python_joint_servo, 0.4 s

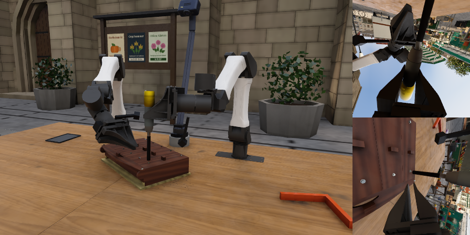R joints 24 20 101 18 54 52, 422 2 115, 24 75 -62, 12 61 78, 12. L joints 15 -1 131 -43 37 1, 430 59 222, 37 -93 3, 93 37 3, 29. Camera 1119 433 368, -91 -37 -19, -38 93 1
right.servo_j([0.422, 0.343, 1.769, 0.321, 0.950, 0.900])
right.gripper.move(0.012)
left.servo_j([0.263, -0.014, 2.286, -0.755, 0.644, 0.013])
left.gripper.move(0.029)

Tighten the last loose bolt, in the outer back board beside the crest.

left.servo_j([0.264, -0.009, 2.285, -0.755, 0.633, 0.012])
left.gripper.move(0.024)
